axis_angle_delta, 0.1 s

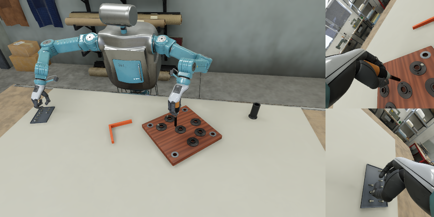R 544 -422 813, 0 5 -100, 98 -20 -1, 9, tips 18 30 107, 18 63 108, 7 44 74. L 613 392 928, 3 7 -100, -93 36 -1, 21, tips 15 -22 125, 25 -59 126, 6 -57 126. Base. Camera 1351 481 1550, -76 -16 -63, -18 98 -3

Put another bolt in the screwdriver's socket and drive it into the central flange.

right position: 0.0 -0.6 -0.7; rotation: -0.94 -0.22 -0.25 2.5; gripper: 0.9; thumb: 0.0 0.0 0.0; index: 0.0 -0.1 0.0; middle: 0.0 0.0 0.0
left position: 0.0 1.0 -1.4; rotation: 0.54 0.21 0.81 0.7; gripper: 0.6; thumb: 0.2 -1.4 -0.2; index: -0.3 1.0 -0.4; middle: 0.0 0.3 -0.1
